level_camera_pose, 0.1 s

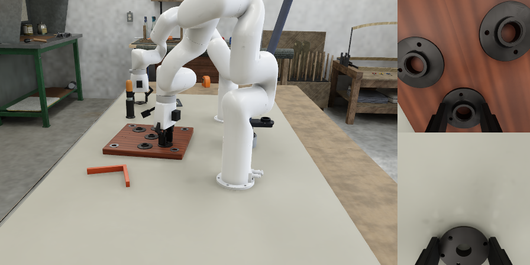R -323 539 2002, 0 100 0, 99 0 16, 59. L -119 510 1331, -3 100 1, 44 1 90, 42. Camera 565, 1 34 94, 100 -2 0
R419635751500600500599500516059 L470627583497600501544501590042

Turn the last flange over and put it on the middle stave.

R419630751500600500599500516050 L470623583497600501544500590042
